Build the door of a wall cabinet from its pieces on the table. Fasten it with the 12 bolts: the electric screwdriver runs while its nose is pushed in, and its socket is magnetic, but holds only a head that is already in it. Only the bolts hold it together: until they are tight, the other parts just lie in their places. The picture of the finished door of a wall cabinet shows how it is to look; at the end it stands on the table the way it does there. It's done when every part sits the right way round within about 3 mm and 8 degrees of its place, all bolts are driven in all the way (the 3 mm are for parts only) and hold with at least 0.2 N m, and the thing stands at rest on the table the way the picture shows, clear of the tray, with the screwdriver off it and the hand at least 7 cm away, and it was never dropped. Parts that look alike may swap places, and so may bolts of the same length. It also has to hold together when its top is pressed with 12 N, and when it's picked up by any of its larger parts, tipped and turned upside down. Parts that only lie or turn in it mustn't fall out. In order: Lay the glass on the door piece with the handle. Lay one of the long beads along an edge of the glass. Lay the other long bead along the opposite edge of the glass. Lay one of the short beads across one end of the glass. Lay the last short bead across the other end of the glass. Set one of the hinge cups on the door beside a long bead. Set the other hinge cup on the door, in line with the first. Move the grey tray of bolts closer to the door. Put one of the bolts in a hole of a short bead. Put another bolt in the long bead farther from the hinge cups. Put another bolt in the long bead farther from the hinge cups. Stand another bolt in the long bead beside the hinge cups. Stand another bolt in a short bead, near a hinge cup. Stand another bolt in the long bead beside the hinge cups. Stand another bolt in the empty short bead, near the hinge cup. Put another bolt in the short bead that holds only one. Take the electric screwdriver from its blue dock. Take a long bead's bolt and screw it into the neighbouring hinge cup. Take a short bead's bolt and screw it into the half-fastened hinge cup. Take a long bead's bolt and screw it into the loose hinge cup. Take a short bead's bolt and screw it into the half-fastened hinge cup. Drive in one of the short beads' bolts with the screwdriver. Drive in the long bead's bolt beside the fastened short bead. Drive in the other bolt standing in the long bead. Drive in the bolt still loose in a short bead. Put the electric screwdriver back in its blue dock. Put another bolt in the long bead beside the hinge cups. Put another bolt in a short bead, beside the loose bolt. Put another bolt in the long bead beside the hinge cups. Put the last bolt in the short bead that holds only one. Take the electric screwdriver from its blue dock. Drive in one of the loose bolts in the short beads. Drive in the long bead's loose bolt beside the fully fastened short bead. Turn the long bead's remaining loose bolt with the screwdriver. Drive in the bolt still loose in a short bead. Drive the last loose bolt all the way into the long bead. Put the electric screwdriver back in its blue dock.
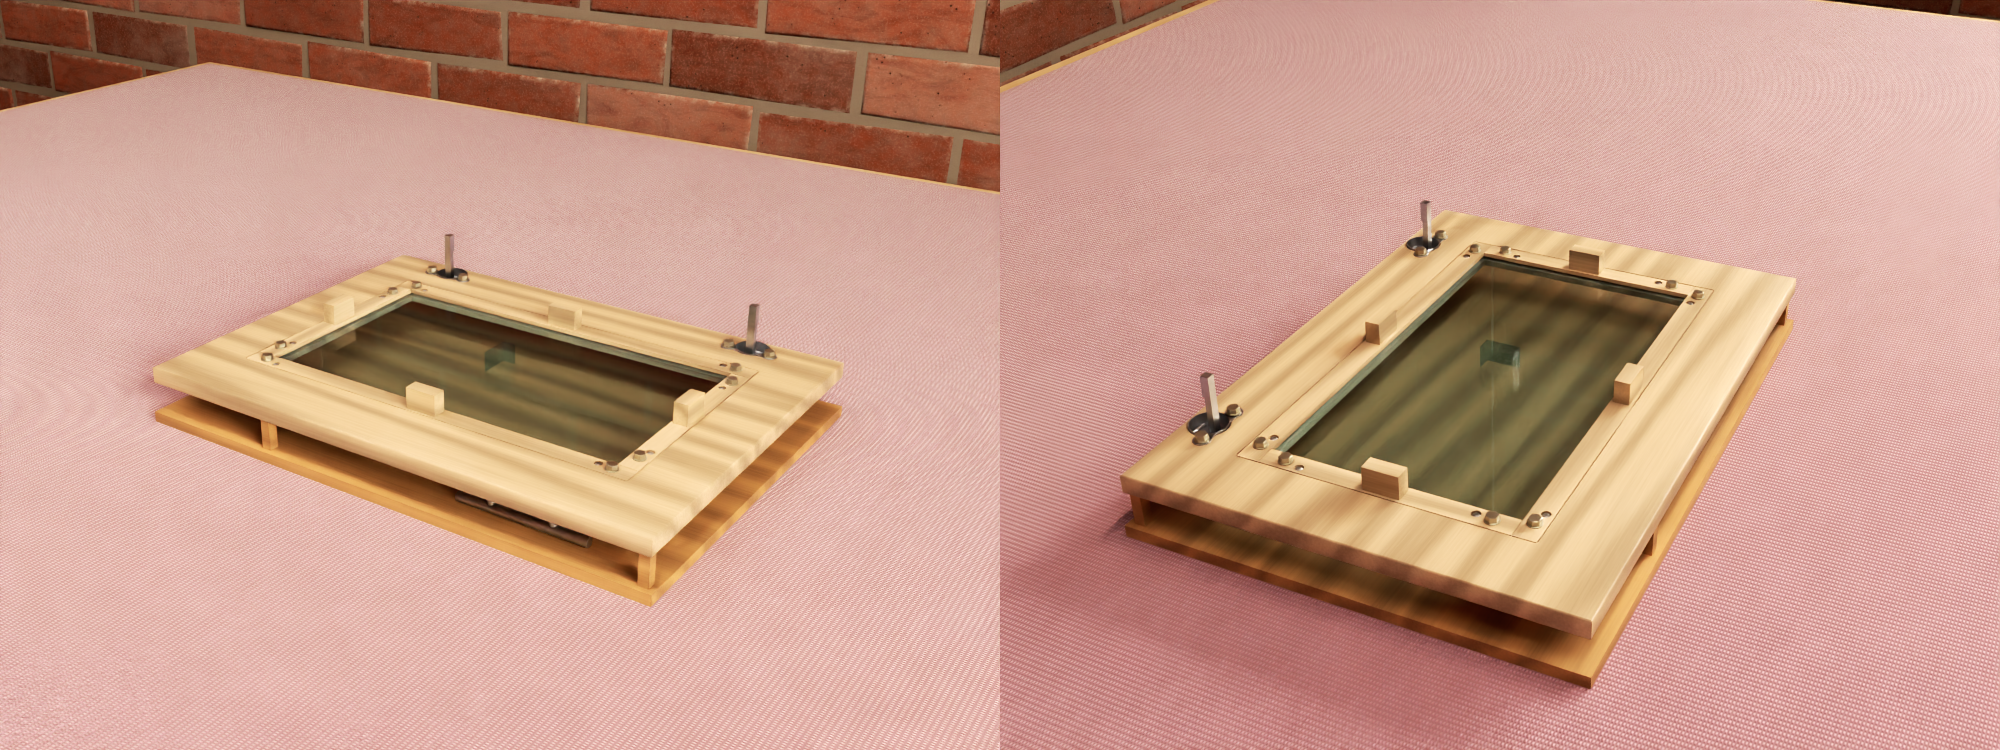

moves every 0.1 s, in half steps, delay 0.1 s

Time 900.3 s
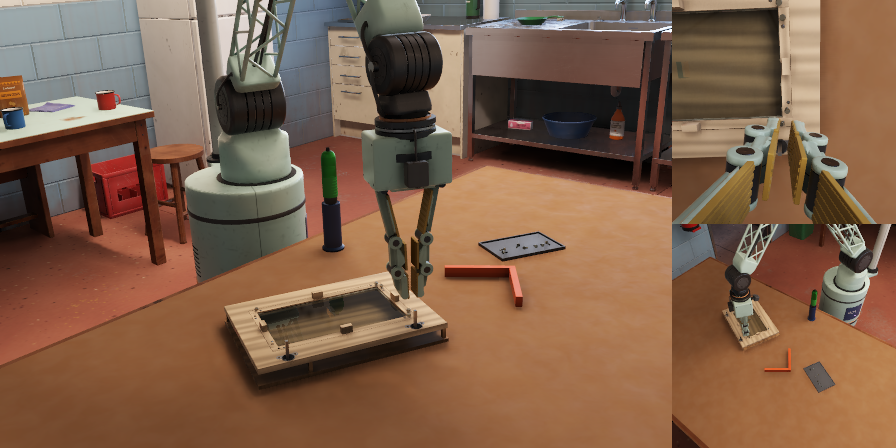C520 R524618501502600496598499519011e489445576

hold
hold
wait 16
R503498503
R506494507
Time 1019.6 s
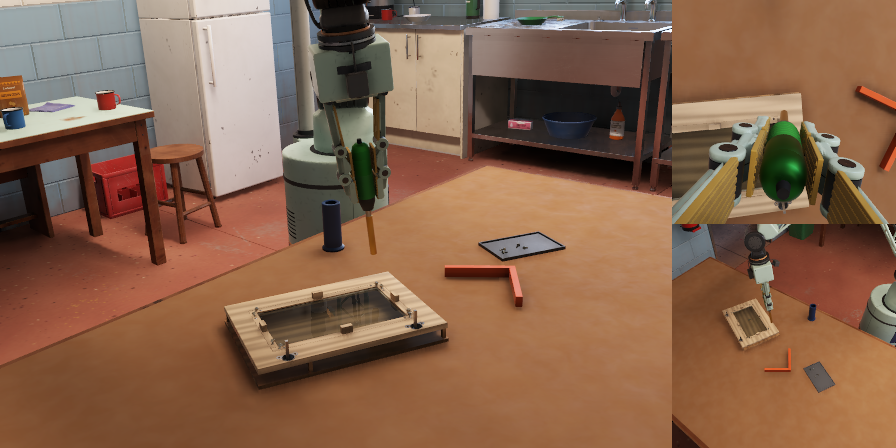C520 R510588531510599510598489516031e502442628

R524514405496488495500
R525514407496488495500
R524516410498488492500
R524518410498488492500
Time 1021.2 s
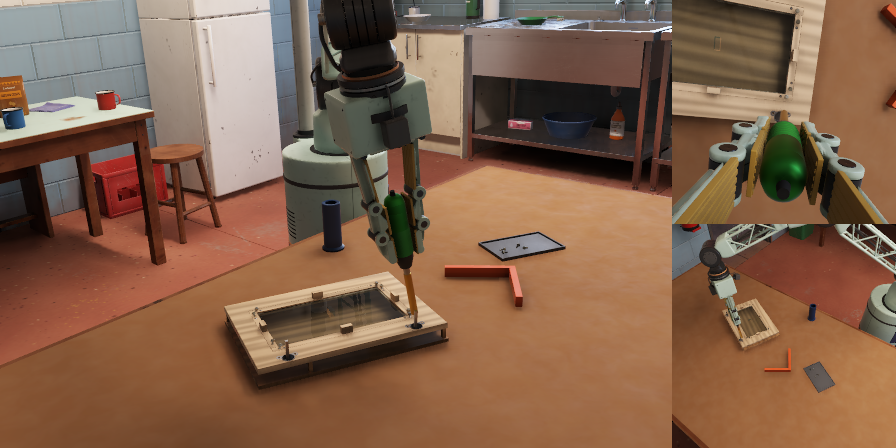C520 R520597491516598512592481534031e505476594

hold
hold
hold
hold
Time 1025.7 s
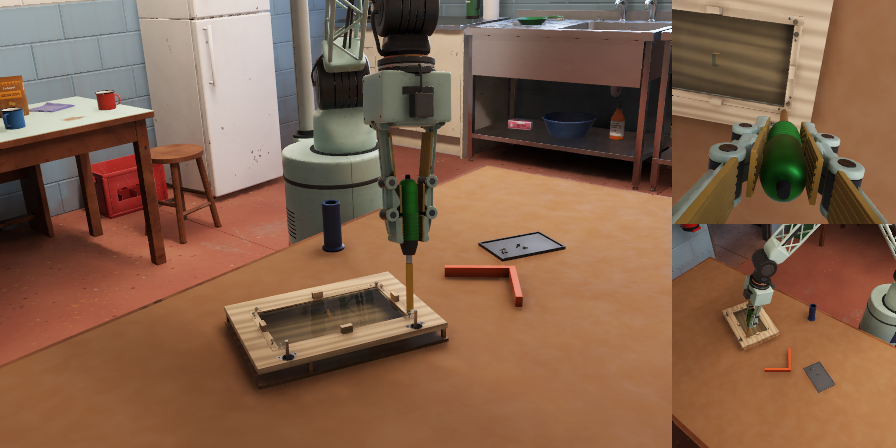C520 R525599511498597474593511534031e515444626

R501506498
R501504498
R499502498
R499500498
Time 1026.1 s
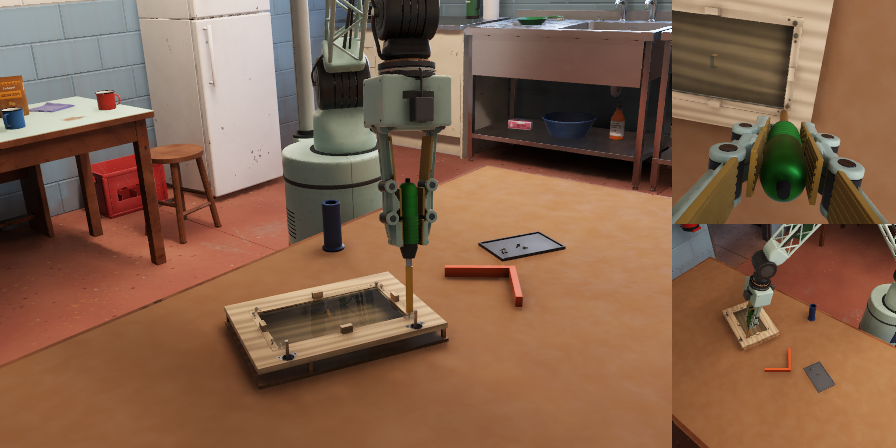C520 R525600510498597475593511534031e515445625

hold
hold
hold
hold
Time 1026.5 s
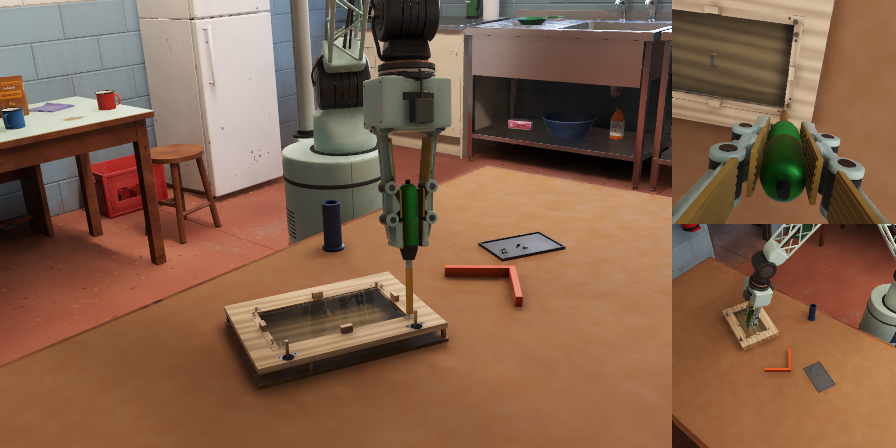C520 R525600510498597475593511534031e515446624

hold
hold
hold
R501500502
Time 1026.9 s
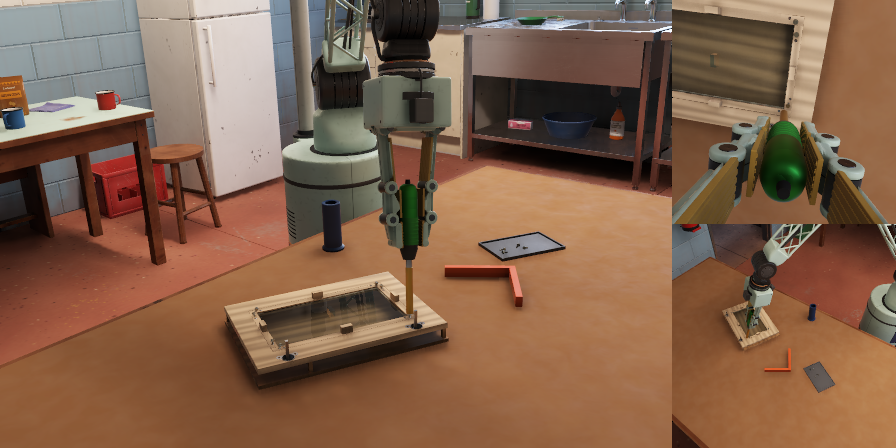C520 R525600510498597475593511534031e515445624

hold
R499500502
hold
hold
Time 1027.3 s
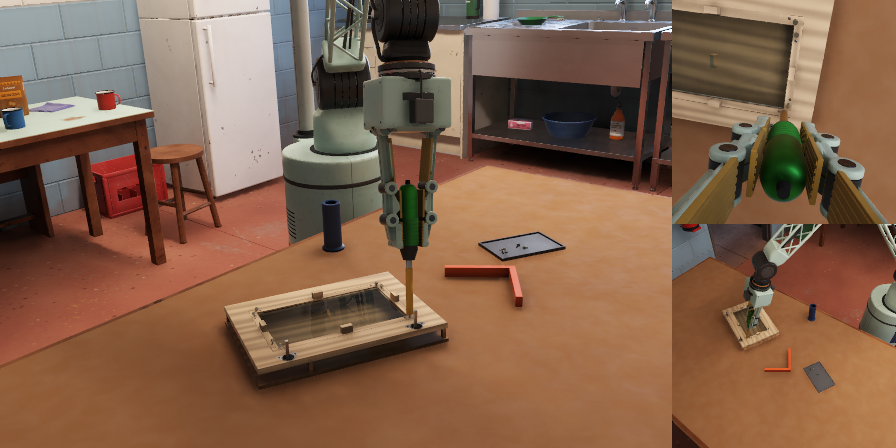C520 R525601510498597474593511534031e515445625

hold
R499500498
hold
R501498498
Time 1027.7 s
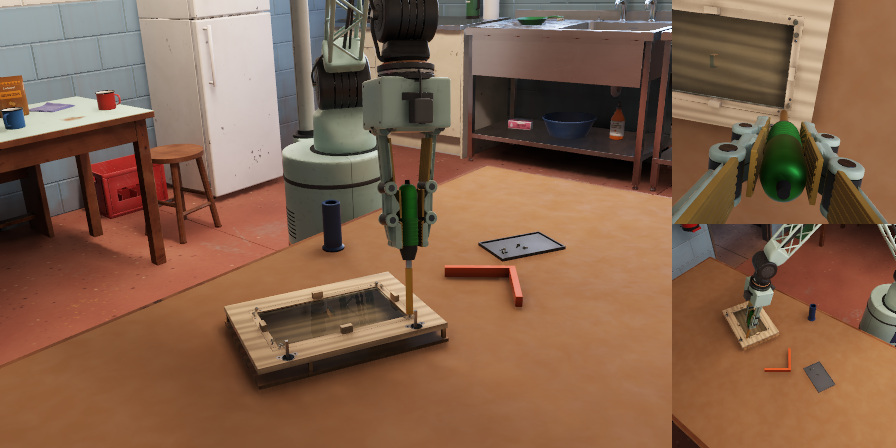C520 R525601510498597474593511534031e515445624

hold
hold
hold
hold
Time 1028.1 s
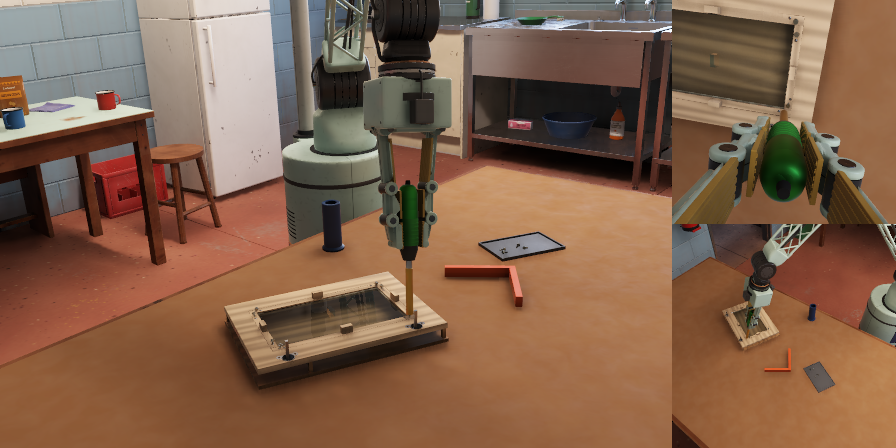C520 R525601510498597475593511534031e515446624

hold
hold
R498496501
R498494501
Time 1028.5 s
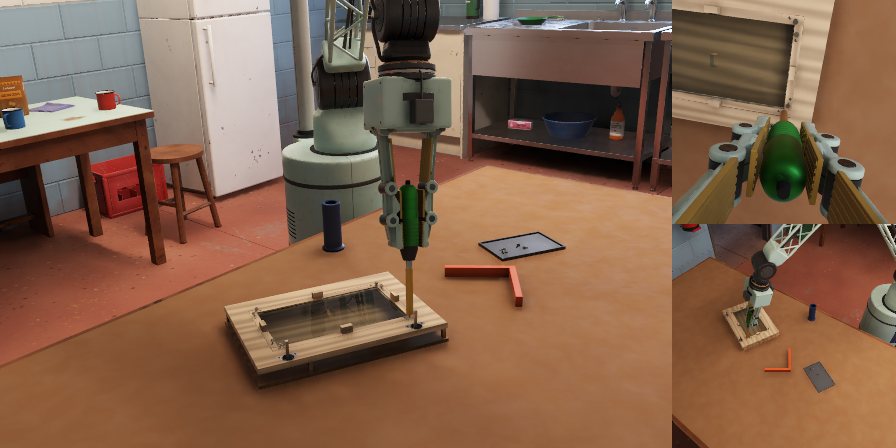C520 R525601510498597475593511534031e515446624

R499488502
R501480502
R498466501
R497456490506500500500
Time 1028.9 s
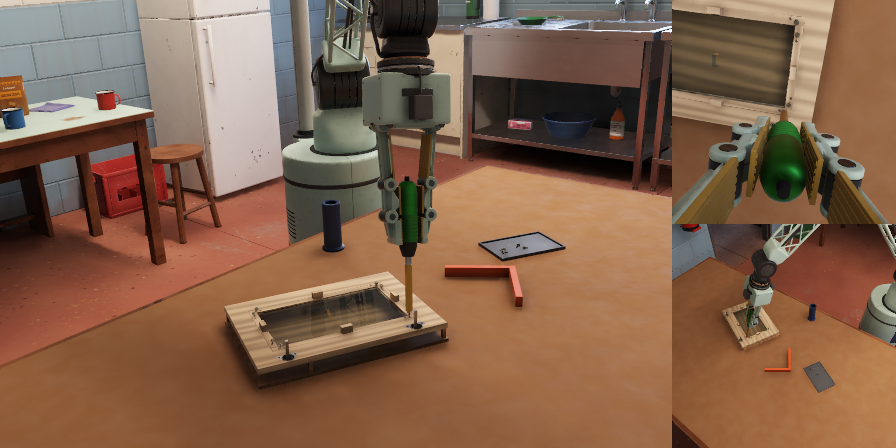C520 R525597510498597474593511534031e515444627

R495448470514500498500
R497456447520500498500
R497476432526500497500
R498502428526500497500
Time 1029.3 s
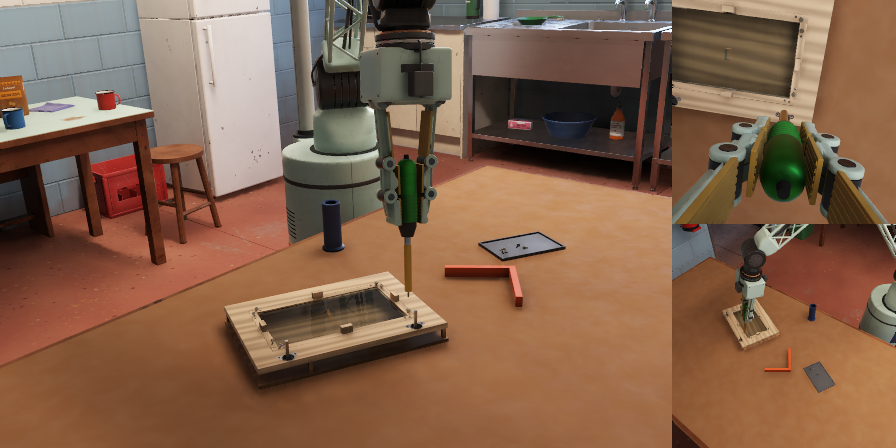C520 R524587503499599486593506535031e514452617

R497528434522500496500
R499540448514500498500
R499538469
R499526488500500500500
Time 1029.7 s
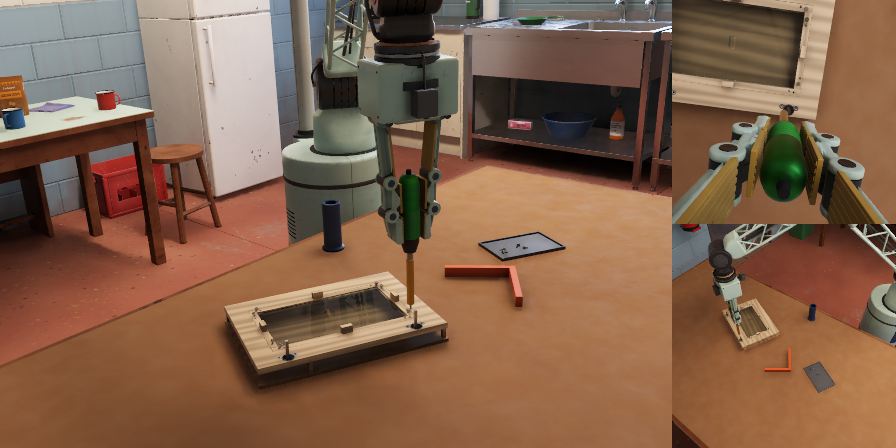C520 R524592491501600502593499536031e513467601

R498512501
R500504500
hold
hold
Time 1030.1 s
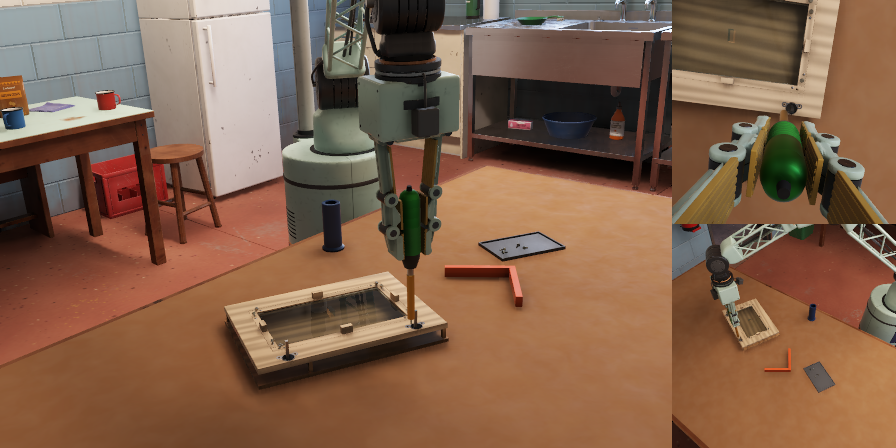C520 R524595490501600502593499536031e513470599

hold
hold
hold
hold
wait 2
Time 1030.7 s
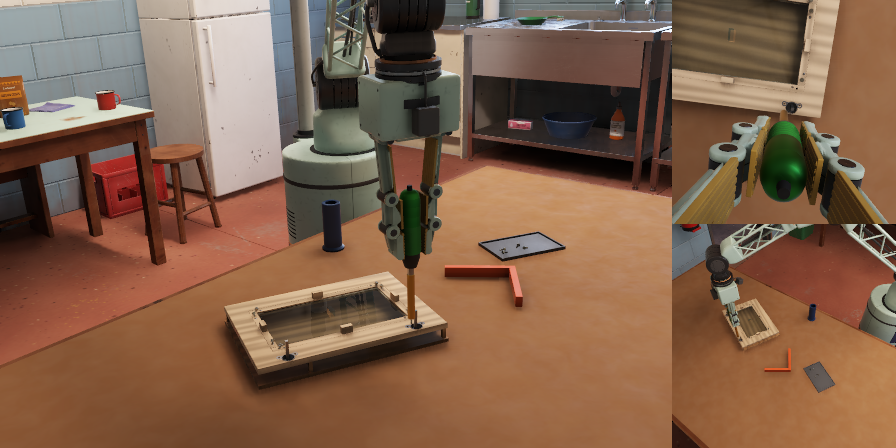C520 R524595490501600502593499536031e513470599

hold
hold
hold
hold
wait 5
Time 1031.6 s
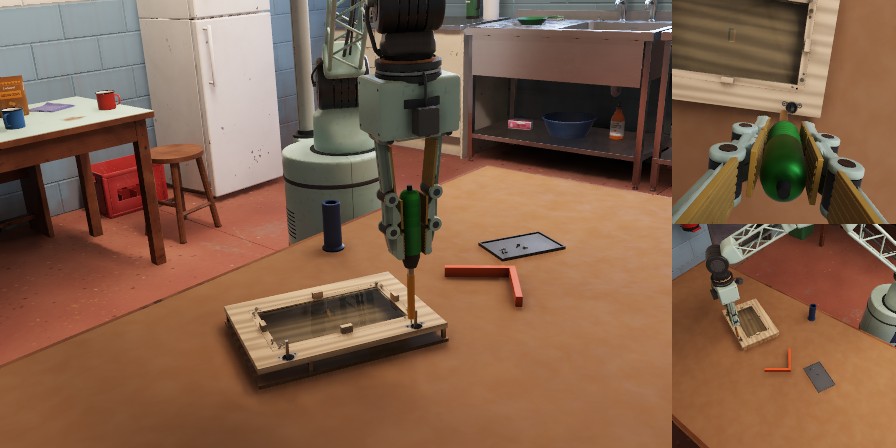C520 R524595490501600502593499536031e513470599

hold
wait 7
R499498502
R496500507
R493502512
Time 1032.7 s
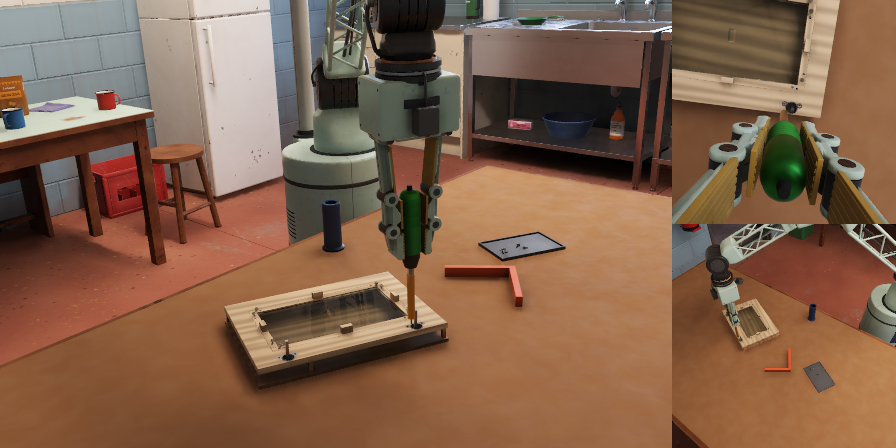C520 R524595490501600503593499536031e513470599

R492506515
R495506512
R499504504500500500500
R501502502
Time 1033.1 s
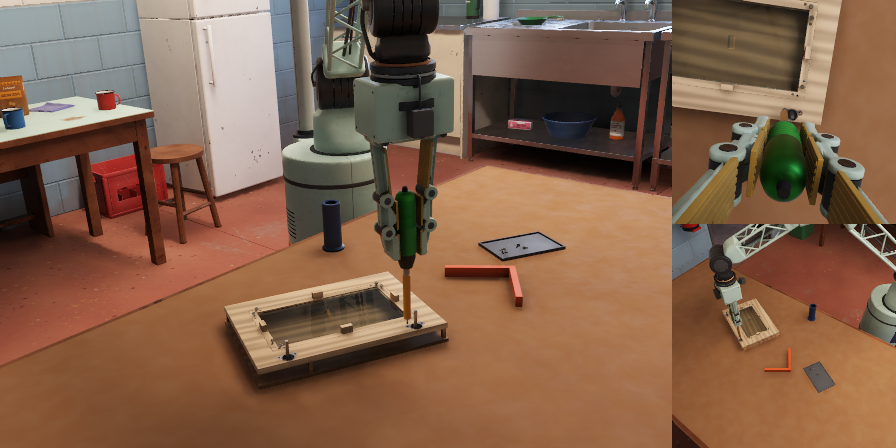C520 R522597492501600502593499536031e512468601

hold
hold
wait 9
R498500501
R499502502
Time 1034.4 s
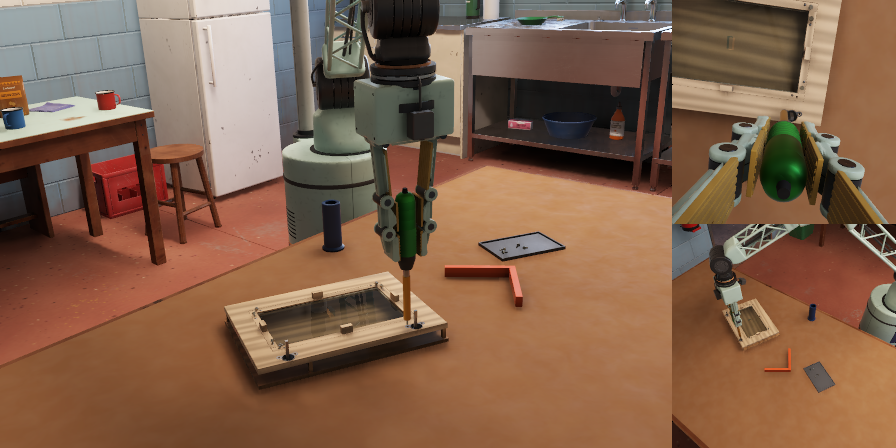C520 R522597492501600502593499536031e513468601

R501502502
R502502501
R502502499
hold
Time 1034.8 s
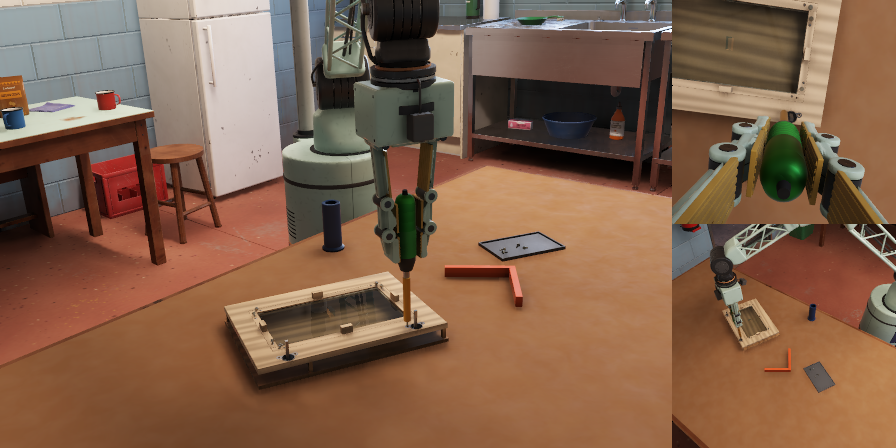C520 R522598493501600502593499536031e513468601

R500502500
R500502500
hold
hold
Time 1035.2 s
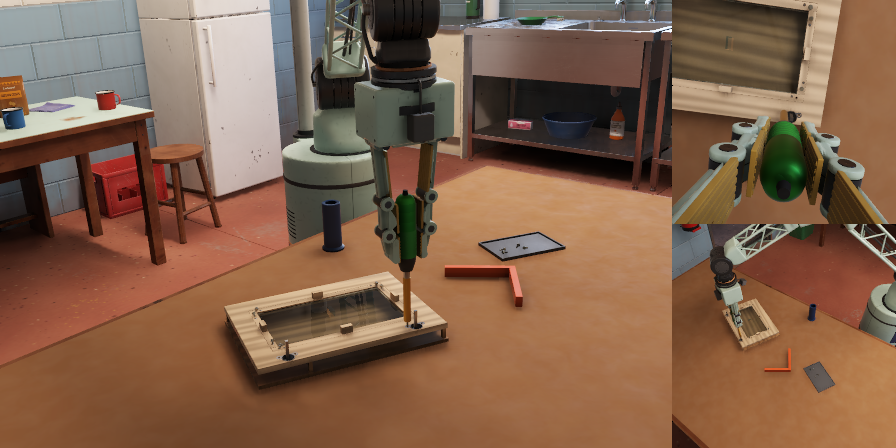C520 R522598493501600502593499536031e513468600

hold
hold
hold
hold
R500498500
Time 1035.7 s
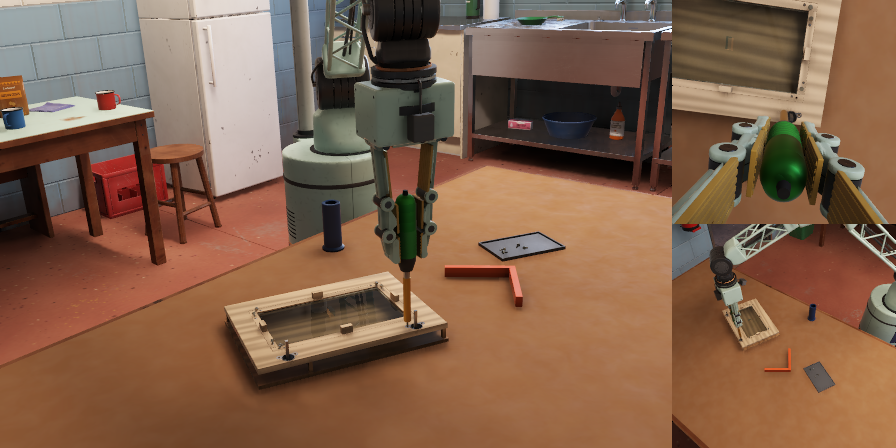C520 R522598493501600502593499536031e513468600

R500496500
R498496501
hold
hold
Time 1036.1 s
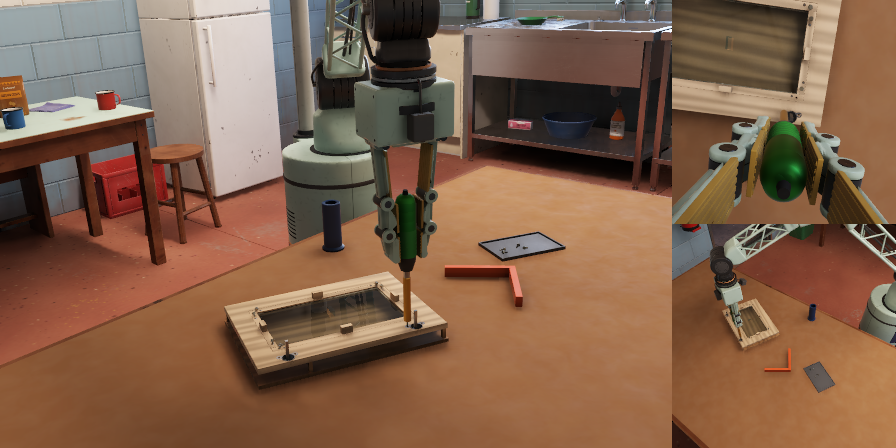C520 R522598493501600502593499536031e513468601

R502498499
R504498499
hold
R499496498
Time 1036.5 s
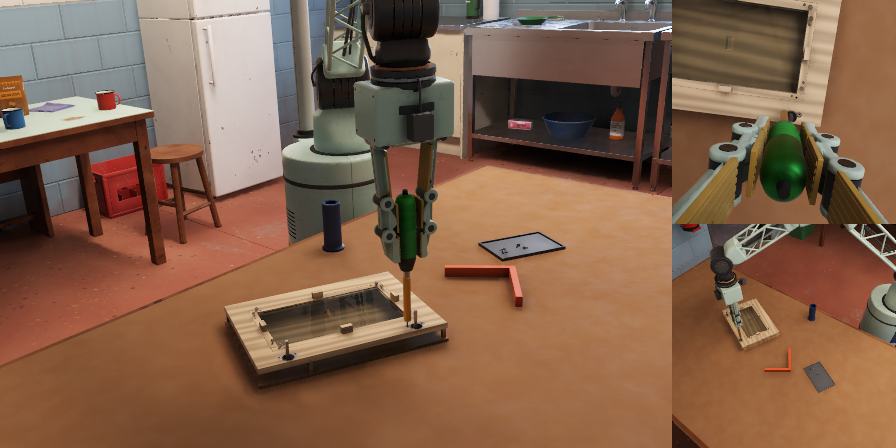C520 R522598493501600502593499536031e513468601

hold
R498498499
R498500499
hold
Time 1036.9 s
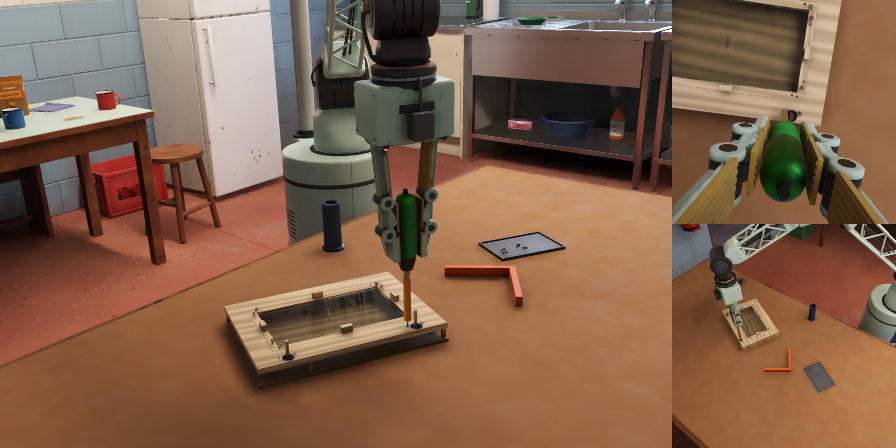C520 R522598492501600502593499536031e513468600

R499498502
R499498504
R499500504
R502502501
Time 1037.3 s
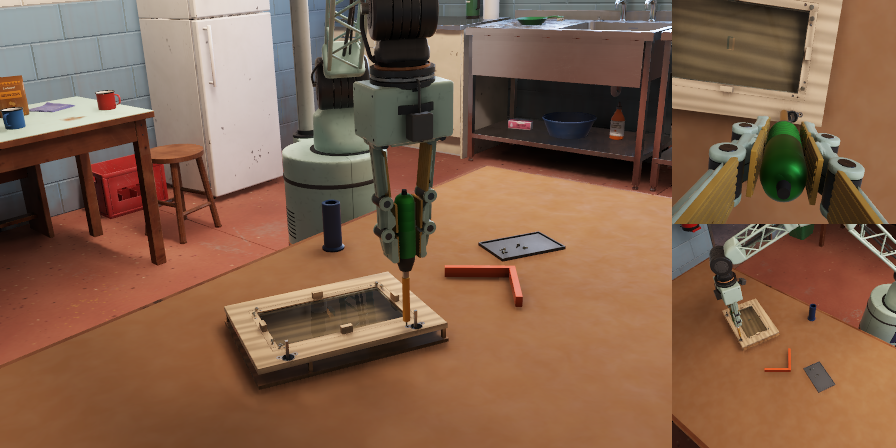C520 R522598493501600502593499536031e512468601

R504504499
hold
hold
hold
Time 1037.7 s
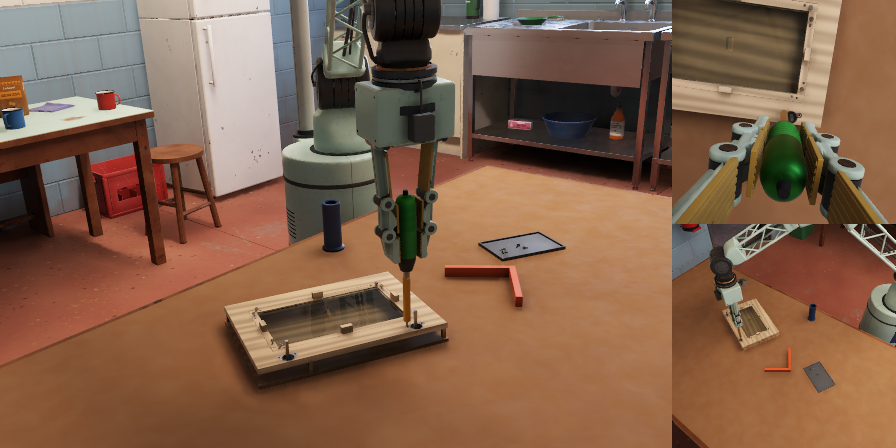C520 R522598493500600503593499536031e513468600

hold
hold
hold
R500500500
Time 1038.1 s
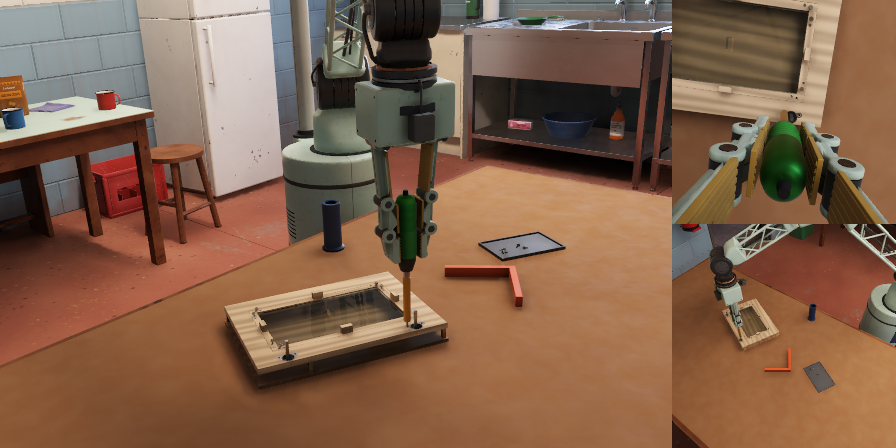C520 R522598493500600502593499536031e513468600

R499498498
R498496501
R497496503
hold
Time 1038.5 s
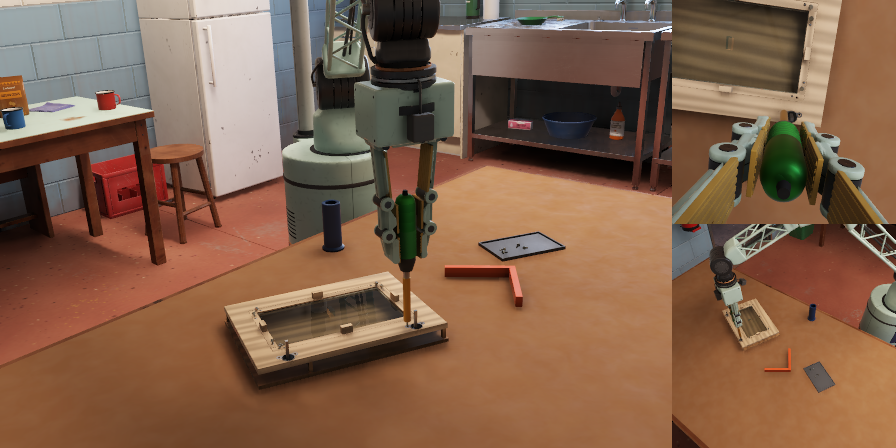C520 R522598493501600502593499536031e513468600

R502496499
R504496499
R504498499
R501500498
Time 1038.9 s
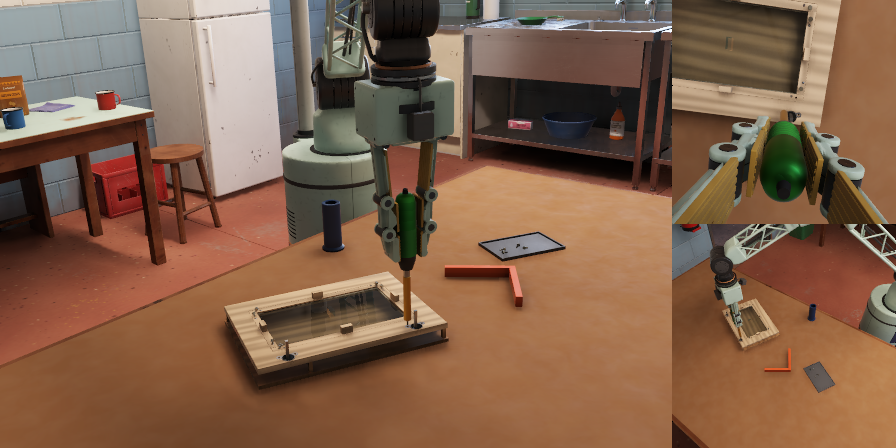C520 R522598493501600502593499536031e513468601

hold
R499498498
R497498497
hold
